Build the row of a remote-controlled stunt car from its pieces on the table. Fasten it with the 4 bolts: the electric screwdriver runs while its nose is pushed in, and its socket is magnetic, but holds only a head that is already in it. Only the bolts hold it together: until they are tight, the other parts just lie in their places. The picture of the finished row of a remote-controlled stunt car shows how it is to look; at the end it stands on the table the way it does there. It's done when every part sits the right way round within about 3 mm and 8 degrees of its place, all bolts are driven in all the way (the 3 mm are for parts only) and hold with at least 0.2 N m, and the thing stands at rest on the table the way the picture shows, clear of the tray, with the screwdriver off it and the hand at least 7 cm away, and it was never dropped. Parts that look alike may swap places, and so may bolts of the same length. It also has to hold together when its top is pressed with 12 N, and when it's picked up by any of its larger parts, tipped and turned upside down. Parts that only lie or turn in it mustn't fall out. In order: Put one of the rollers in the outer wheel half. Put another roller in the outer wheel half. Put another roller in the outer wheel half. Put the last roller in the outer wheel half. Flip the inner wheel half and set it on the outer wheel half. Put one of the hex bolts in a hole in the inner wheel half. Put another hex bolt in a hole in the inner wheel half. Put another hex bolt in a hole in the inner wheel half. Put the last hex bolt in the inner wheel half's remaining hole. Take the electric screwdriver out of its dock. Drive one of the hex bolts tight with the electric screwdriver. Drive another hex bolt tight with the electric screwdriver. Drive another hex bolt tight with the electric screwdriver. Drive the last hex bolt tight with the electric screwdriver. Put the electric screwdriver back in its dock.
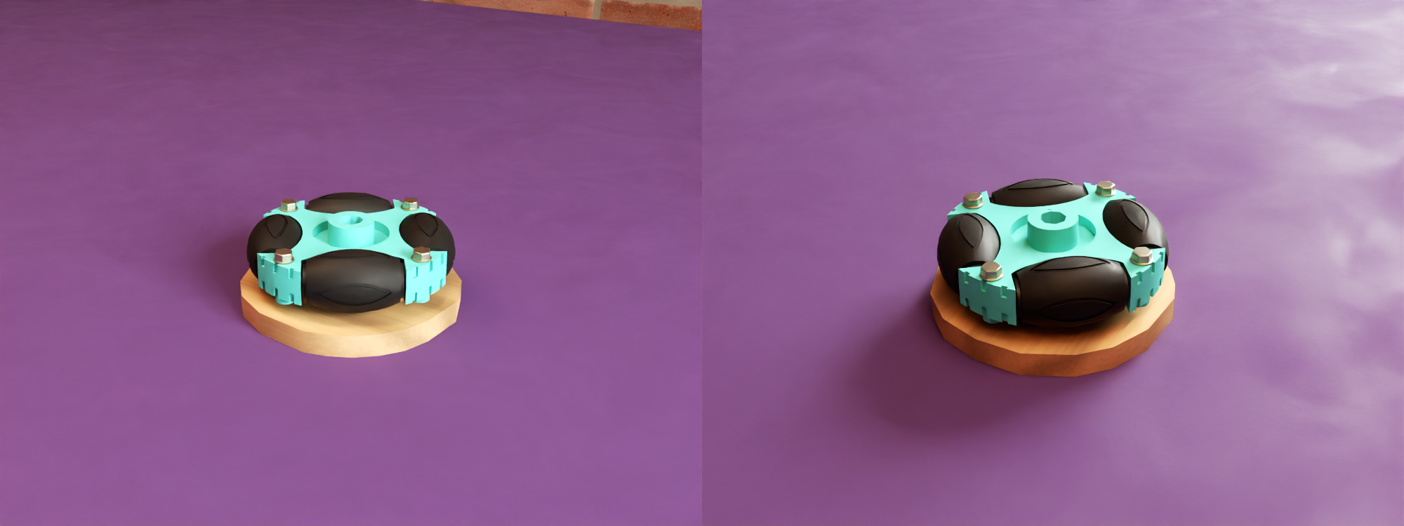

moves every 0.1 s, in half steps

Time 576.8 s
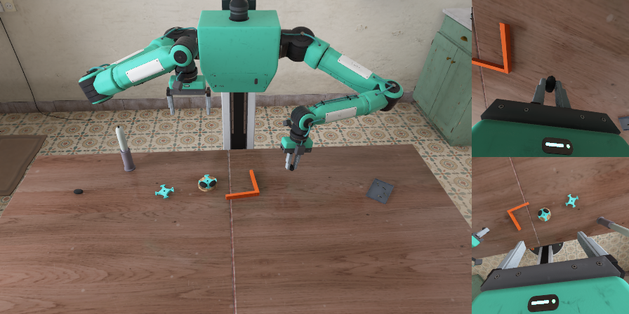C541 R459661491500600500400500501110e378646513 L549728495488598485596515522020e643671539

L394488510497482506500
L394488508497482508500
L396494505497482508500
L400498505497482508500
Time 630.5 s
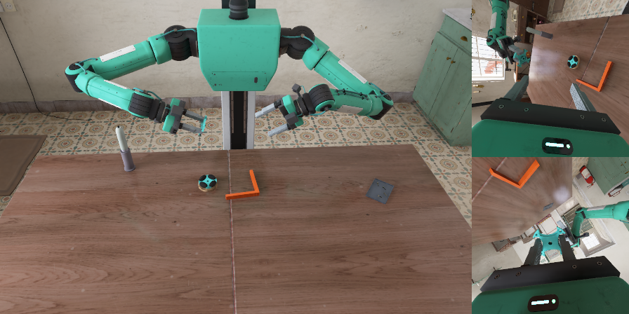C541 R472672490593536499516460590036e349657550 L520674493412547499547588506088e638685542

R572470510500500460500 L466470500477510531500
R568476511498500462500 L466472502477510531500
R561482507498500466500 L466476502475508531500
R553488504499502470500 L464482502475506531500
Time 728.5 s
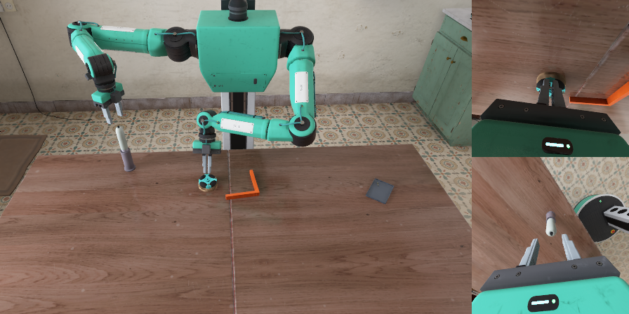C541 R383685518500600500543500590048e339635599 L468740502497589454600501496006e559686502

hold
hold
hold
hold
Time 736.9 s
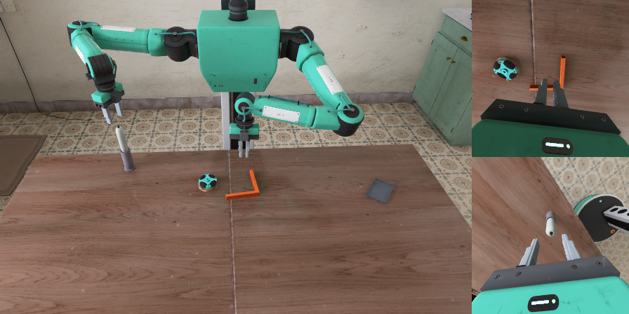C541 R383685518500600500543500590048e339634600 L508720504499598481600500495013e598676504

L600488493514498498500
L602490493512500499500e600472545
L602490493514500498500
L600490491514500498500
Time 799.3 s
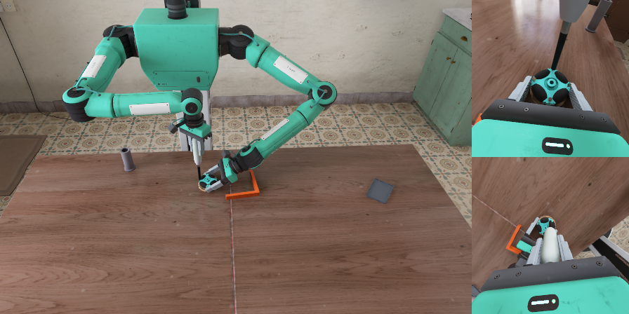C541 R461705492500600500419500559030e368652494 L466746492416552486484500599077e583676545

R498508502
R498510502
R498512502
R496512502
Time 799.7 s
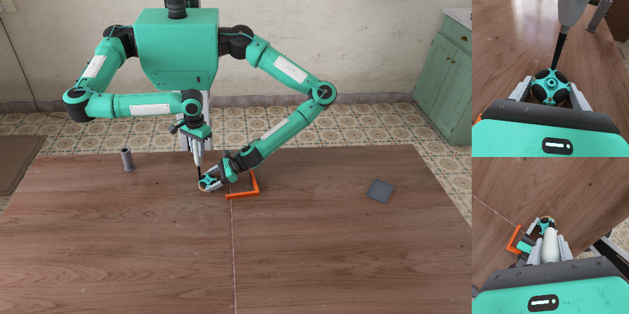C541 R462706492500600499419501559030e368652494 L466746492416552486484500599077e583676545

R496514502
R496514502
R496514502
hold
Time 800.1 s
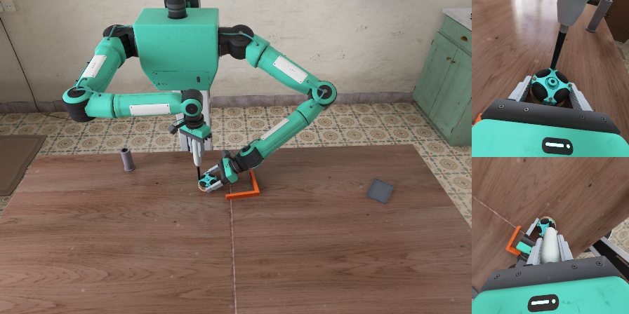C541 R461706491500600499419500559030e368652494 L466746492416552486484500599077e583676545

R496516502
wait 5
R498516502
hold
hold
R498516504
hold
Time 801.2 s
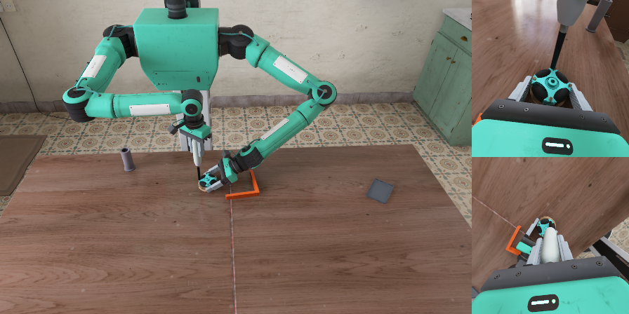C541 R461706491500600499419500559030e368652494 L466746492416552486484500599077e583676545

hold
hold
R498518502
hold
R498518504
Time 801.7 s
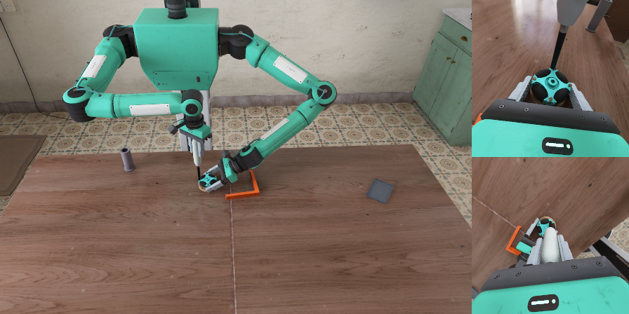C541 R461706491500600499419500559030e369652494 L466746492416552486484500599077e583676545

hold
hold
R500520504
hold
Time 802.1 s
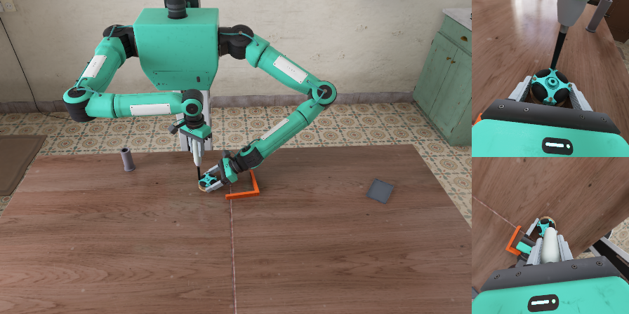C541 R461706492499600499419500559030e369652494 L466746492416552486484500599077e583676545

hold
R498520502
hold
hold
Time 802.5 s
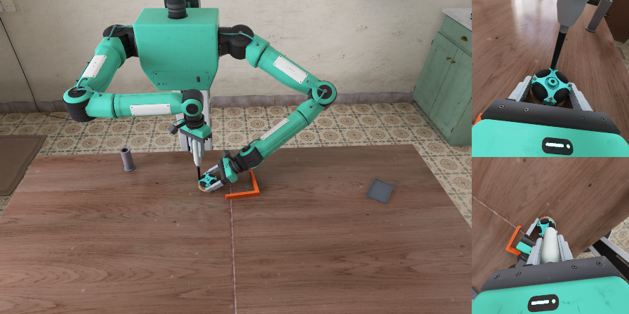C541 R461706491499600499419500559030e369652494 L466746492416552486484500599077e583676545

R498520502
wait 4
R498522502
hold
hold
R498522504
hold
hold
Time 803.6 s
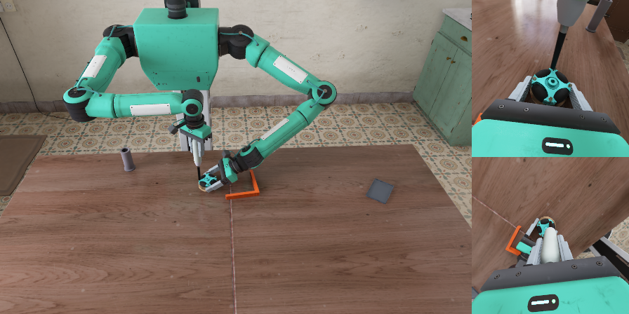C541 R461706492499600499419500559030e369652494 L466746492416552486484500599077e583676545

hold
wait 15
R498520502
R498514502
R498506502
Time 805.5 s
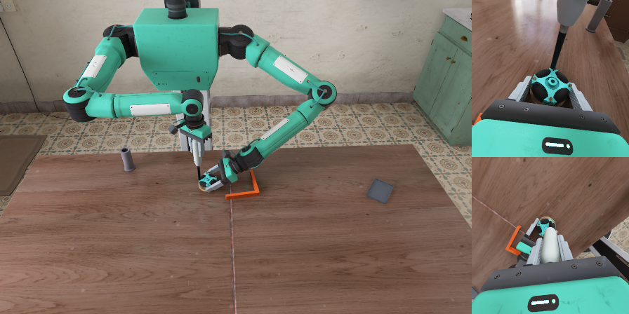C541 R461706491499600499419500559030e369652494 L466746492416552486484500599077e583676545

R498498504
R498488504
R498482502
R498476502500500500500
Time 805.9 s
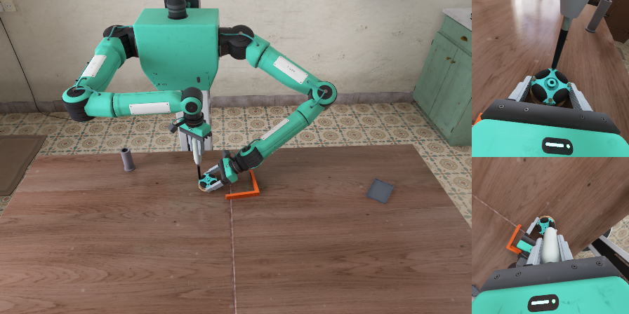C541 R461703492500600500419500559030e368651494 L467746492416552487484500599077e583676545

R498476502
R498484504
R498492502
hold
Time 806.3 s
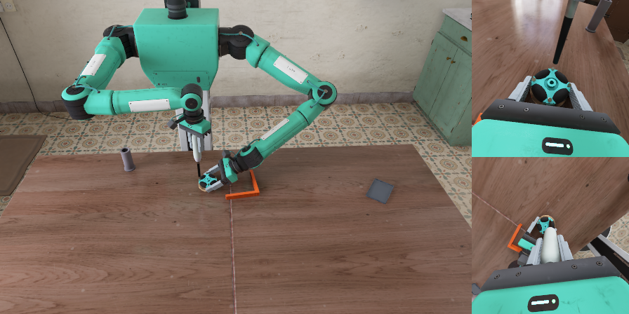C541 R461701492500600500419500559030e369650494 L466746492416552487484500599077e583676545

hold
hold
hold
hold
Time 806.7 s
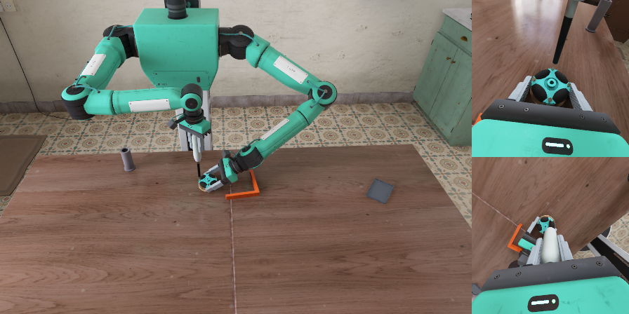C541 R461701492500600500419500559030e369650494 L466746492416552487484500599077e583676545

hold
hold
hold
hold
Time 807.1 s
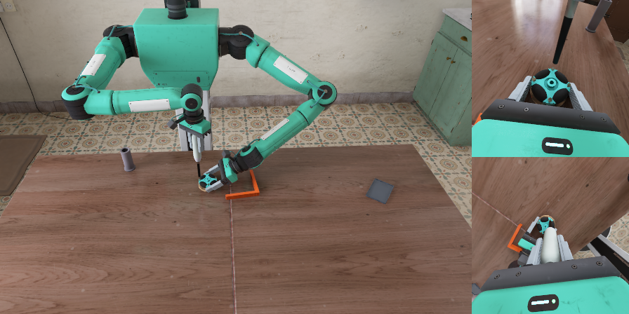C541 R461701492500600500419500559030e369650494 L466746492416552487484500599077e583676545

hold
hold
hold
hold
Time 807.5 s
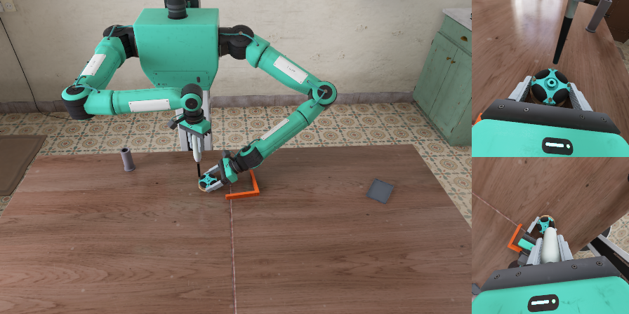C541 R461701492500600500419500559030e369650494 L466746492416552487484500599077e583676545

hold
hold
hold
hold
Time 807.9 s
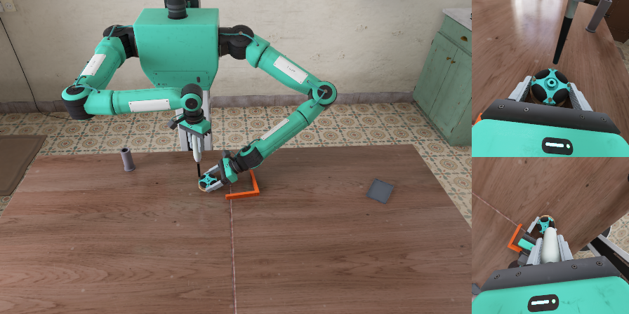C541 R461701492500600500419500559030e369650494 L466746492416552487484500599077e583676545

hold
hold
hold
hold
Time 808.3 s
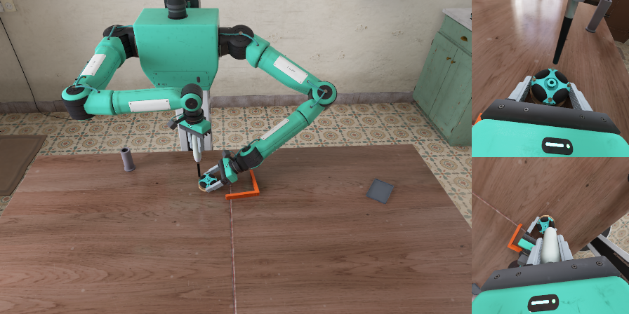C541 R461701492500600500419500559030e369650494 L466746492416552487484500599077e583676545

hold
hold
hold
hold
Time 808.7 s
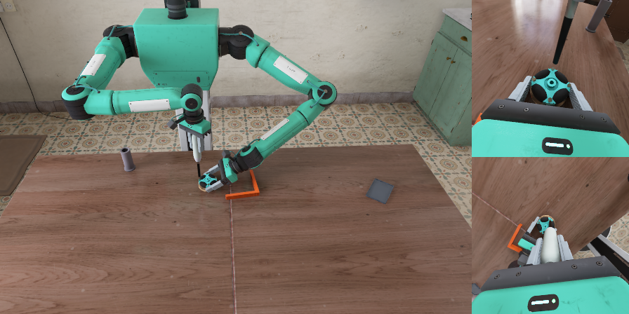C541 R461701492500600500419500559030e369650494 L466746492416552487484500599077e583676545

hold
hold
hold
hold
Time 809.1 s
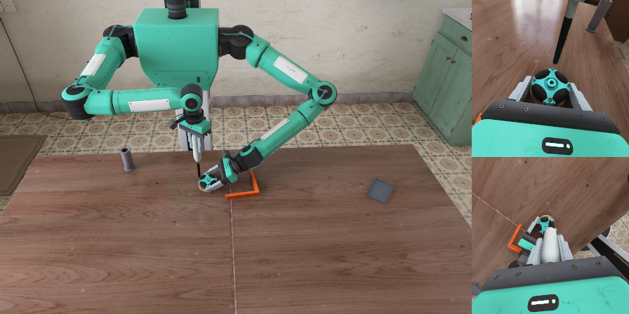C541 R461701492500600500419500559030e369650494 L466746492416552487484500599077e583676545

hold
R498502502
R500506500
R500510500
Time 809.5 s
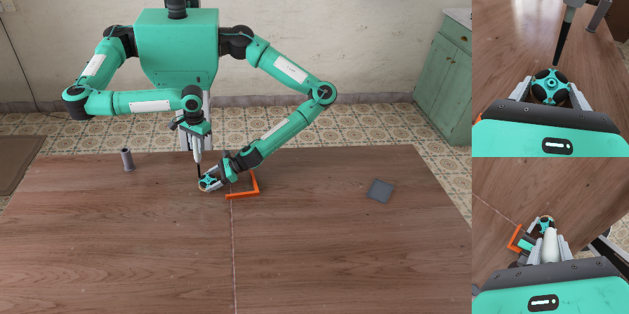C541 R462702492500600500419500559030e369650494 L466746492416552487484500599077e583676545

R500508502
R498506502
R498504502
R498504502
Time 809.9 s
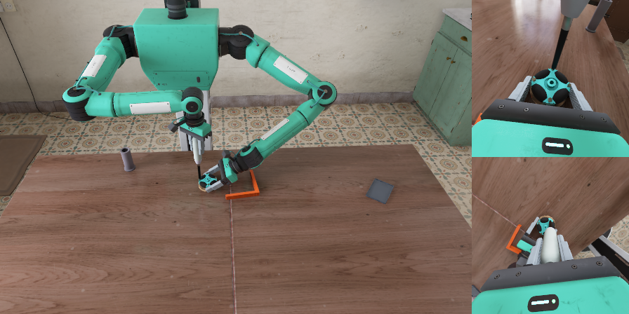C541 R462704492500600500419500559030e369651494 L466746492416552487484500599077e583676545

R498504502
R496504502
R494504503
R494506503
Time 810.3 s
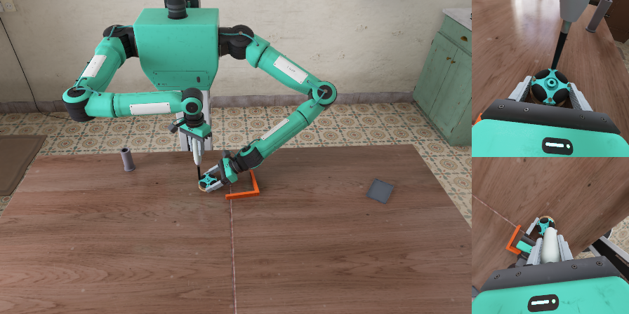C541 R461705492500600499419500559030e369652494 L466746492416552486484500599077e583676545

R496510502
R498512500
R500512500
R498514502
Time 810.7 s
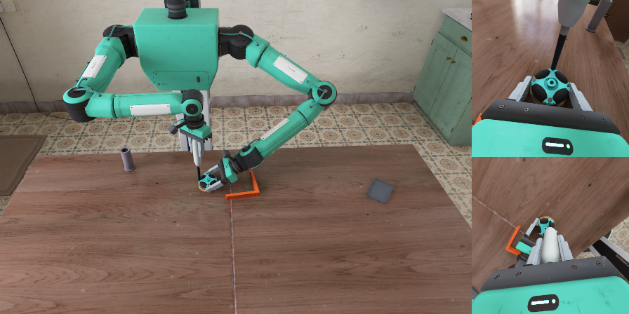C541 R461706492499600499419500559030e369652494 L466746492416552486484500599077e583676545

R498512502
R498512502
hold
hold
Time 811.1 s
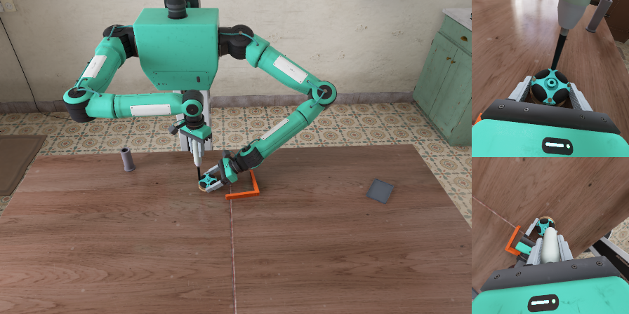C541 R461706492499600499419500559030e369652494 L466746492416552486484500599077e583676545

hold
hold
R498512500
hold
